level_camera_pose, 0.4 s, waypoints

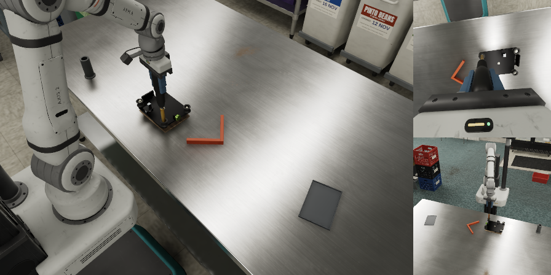R -160 704 834, 0 100 1, -65 -1 76, 34. Base. Camera 923, -1 75 66, 100 1 0
R460676459500600501435499576034 B500500500

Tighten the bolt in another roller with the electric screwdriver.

R460676459500600501435499576000
